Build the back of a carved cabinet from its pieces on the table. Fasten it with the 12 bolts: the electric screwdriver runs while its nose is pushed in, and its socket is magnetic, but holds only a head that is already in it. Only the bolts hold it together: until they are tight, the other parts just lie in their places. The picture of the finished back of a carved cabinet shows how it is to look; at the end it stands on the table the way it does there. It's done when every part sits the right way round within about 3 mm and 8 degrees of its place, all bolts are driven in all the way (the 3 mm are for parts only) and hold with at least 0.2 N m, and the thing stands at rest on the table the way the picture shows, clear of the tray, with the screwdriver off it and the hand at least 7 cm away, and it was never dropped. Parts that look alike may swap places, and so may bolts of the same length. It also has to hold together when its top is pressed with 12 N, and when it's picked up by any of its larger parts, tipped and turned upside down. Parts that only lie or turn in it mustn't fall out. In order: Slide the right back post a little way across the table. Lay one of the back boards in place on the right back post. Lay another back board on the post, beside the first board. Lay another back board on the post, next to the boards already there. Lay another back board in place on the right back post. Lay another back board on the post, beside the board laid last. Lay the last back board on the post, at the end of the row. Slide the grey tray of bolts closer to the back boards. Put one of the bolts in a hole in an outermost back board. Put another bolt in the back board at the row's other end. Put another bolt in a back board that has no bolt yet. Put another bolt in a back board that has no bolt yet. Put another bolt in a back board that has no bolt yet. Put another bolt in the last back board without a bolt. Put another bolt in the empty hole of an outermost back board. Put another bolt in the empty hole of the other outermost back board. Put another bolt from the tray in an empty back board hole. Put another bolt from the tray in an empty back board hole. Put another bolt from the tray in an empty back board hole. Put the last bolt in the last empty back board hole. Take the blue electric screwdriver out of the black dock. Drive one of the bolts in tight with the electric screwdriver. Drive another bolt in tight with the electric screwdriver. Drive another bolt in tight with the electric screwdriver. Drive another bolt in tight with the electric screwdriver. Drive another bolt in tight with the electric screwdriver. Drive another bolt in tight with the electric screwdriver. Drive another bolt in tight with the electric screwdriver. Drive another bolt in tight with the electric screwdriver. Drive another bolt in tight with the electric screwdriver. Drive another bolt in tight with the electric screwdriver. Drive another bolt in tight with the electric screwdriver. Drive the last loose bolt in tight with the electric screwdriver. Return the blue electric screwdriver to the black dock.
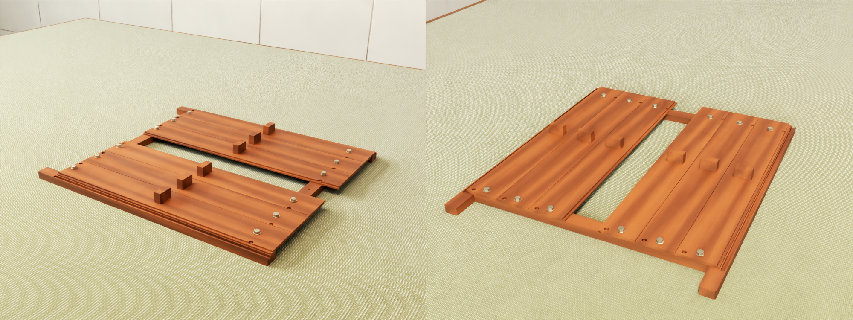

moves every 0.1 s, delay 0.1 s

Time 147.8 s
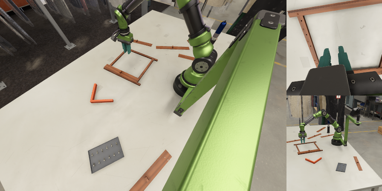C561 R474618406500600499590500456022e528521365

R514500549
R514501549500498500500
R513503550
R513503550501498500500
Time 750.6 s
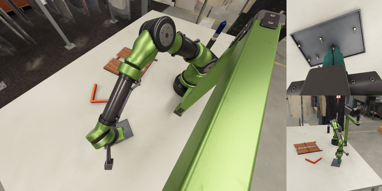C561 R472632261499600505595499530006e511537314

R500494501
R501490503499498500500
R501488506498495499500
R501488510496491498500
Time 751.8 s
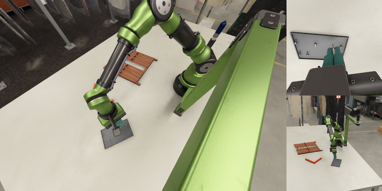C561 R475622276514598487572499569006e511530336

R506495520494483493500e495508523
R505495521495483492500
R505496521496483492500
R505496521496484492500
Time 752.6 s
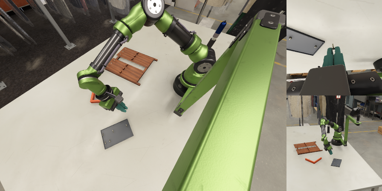C561 R479618294542590487530500595006e508536349

R505497523498483491500
R505497523499483491500
R505497523500483491500
R504498523500483491500
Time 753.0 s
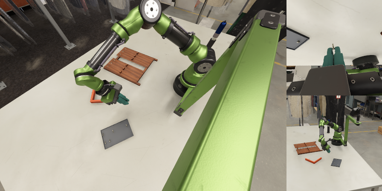C561 R481617304555583496506500600006e506539349

R504498523500483491500
R504498523501483491500
R503499524502483491500
R503499525503483492500
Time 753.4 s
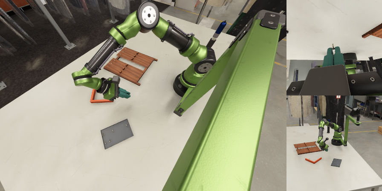C561 R483616313565575512482500598006e505541347

R503499524503483492500
R503500524503483492500
R503500524503483492500
R502500524504483492500
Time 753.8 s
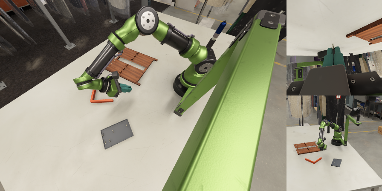C561 R484616324568566531458500591006e504542342

R502500524505483492500
R502500524506483493500e500500492
R502500524506483493500
R501501524506483493500
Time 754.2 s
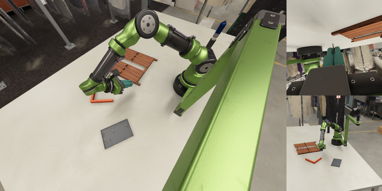C561 R485616334564556552437500578006e504542338

R500501524506483494500
R500501524506483495500
R501501524507483495500
R500503522507484495500
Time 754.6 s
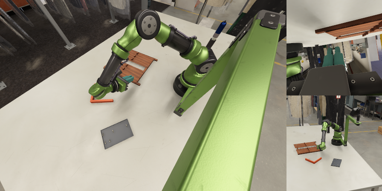C561 R485616345553545572420500560006e505540335

R499504520507485496500
R499507516505488497500
R500510512504492498500
R500510506502496499500
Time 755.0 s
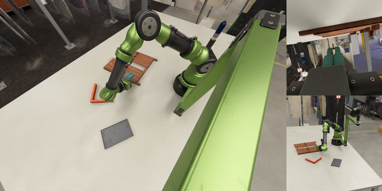C561 R485618353540535585410500543006e505540334

R500508502
R500505500
hold
hold
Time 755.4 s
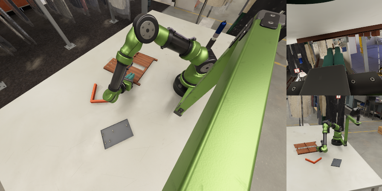C561 R485621354538534586409500541006e504542334

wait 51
R502500499
R504501499e500501504
R505501498
R506501498
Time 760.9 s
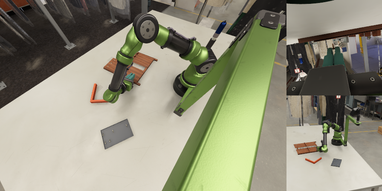C561 R486621353538534586409500540006e504542334

R506501498
R506502498
R506502497
R506501497
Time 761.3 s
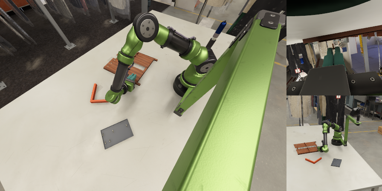C561 R488622353538534586409500541006e504542335

R506501498
R506501498
R506501498
R505502498
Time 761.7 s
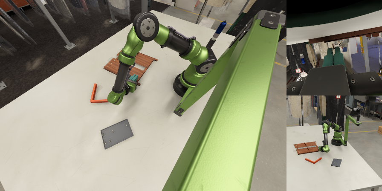C561 R491622352538534586409500541006e504542335

R503502498
R502502499
R501503500
R500503500
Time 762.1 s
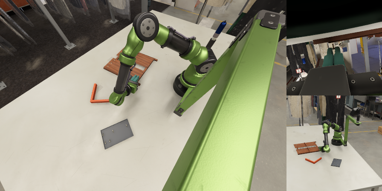C561 R492623351538534586409500541006e504542335

R500502500
R500502500
R500502500
R500502500
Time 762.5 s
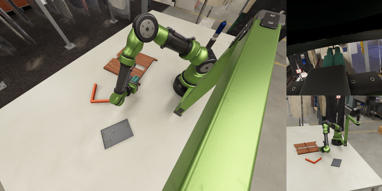C561 R492624351538534586409500541006e503543335

R500502500
hold
hold
hold
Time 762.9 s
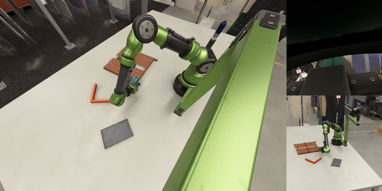C561 R492625351538534586409500541006e503543335

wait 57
R500500500500500500514
R500500500500500500504
hold
R500497500
R500493499500499500500
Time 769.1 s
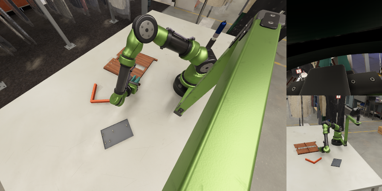C561 R492625351538534586409500541016e503543335

R498489494498498501500
R495486488495497502500
R491487479491495503500e509485502
R489489472488492504500
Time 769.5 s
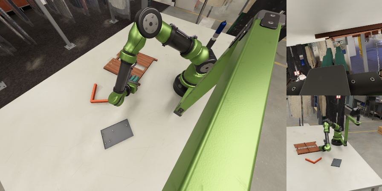C561 R491620347534539585407500537010e505539335

R487492467487491505500
R486494464486491505500
R486496462484490504500
R486497462484490503500e504495504
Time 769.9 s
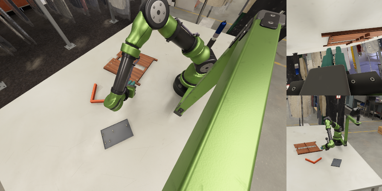C561 R485617333520558579403500524010e509534334

R486497462484490503500
R486499462484490502500
R486500461484490502500
R487501461484490501500
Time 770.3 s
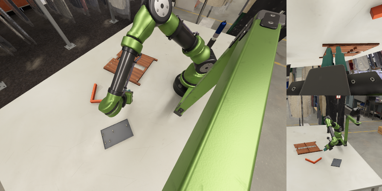C561 R480616317507576565400501510010e510532335

R487502462484490500500e495506504
R487503462484490500500
R486504461484491500500
R487505459483491499500
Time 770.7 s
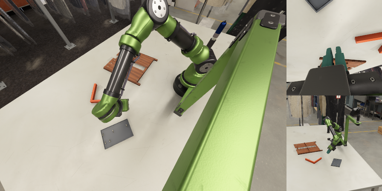C561 R474617300498589546400501495010e509534336

R488506459483490498500e490516501
R489506460484490498500
R489507460484490497500
R489508460484490496500
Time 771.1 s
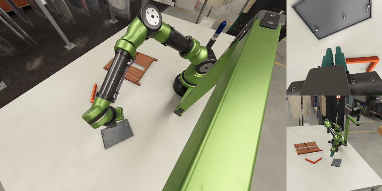C561 R469619282496597523402501480010e505540335

R489508464486491496500
R491507470488492497500e491520495
R494505479491495498500
R497503487494497499500
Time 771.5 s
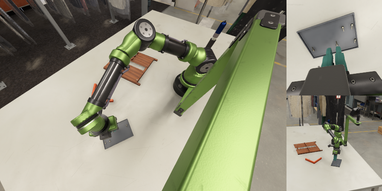C561 R465623268500600504405502468010e501548333

R499501493
hold
hold
hold
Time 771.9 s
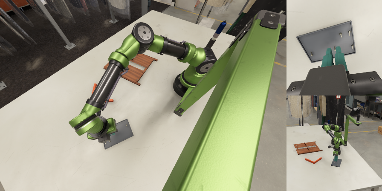C561 R464623266501600500406501466010e500550332

hold
hold
hold
hold
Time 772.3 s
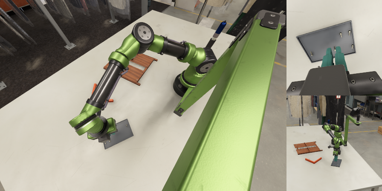C561 R464623266501600500406501466010e500550332

hold
hold
hold
hold
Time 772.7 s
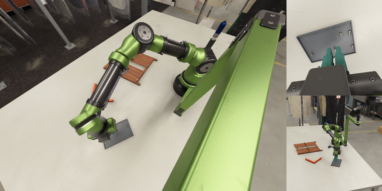C561 R464623266501600500406501466010e500550332

hold
hold
hold
hold
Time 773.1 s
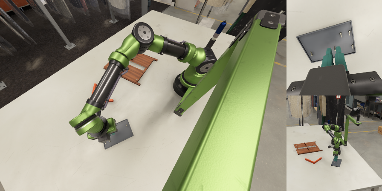C561 R464623266501600500406501466010e500550332

hold
hold
hold
hold
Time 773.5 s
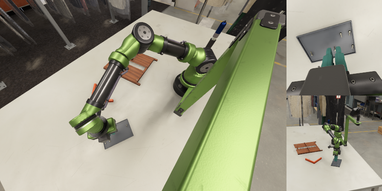C561 R464623266501600500406501466010e500550332

hold
hold
hold
hold
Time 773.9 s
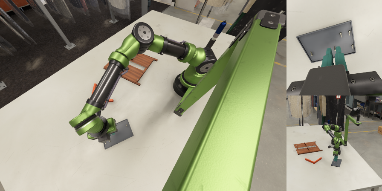C561 R464623266501600500406501466010e500550332

hold
hold
hold
hold
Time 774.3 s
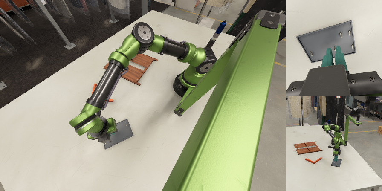C561 R464623266501600500406501466010e500550332

hold
hold
hold
hold
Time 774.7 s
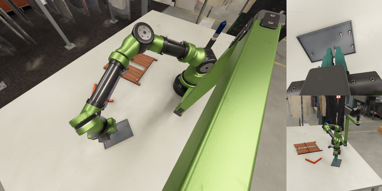C561 R464623266501600500406501466010e500550332

hold
hold
hold
hold
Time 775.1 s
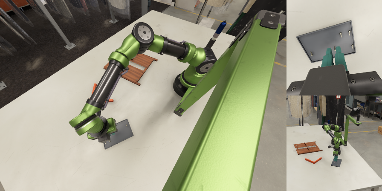C561 R464623266501600500406501466010e500550332

hold
hold
hold
hold
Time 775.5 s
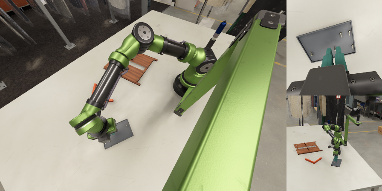C561 R464623266501600500406501466010e500550332

hold
hold
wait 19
R500501500
R499504502
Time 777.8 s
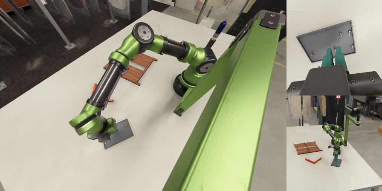C561 R464623266501600500406501466010e500550332

R498509504
R497514507500499500500
R497516507
R498514505
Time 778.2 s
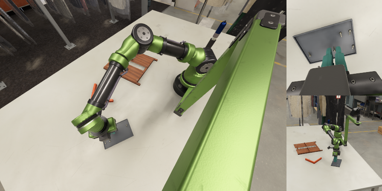C561 R463627267501600500406501466010e500552333

R500510502
R500507501
R500504500
hold
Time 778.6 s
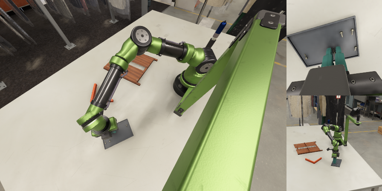C561 R463631269501600500406501465010e499554334

hold
R500500500500500500490
hold
hold
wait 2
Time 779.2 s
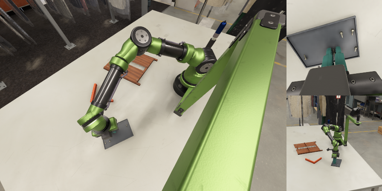C561 R463632269501600500406501465007e499554334

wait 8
R500499500
R500496499
R501495498
R501495497
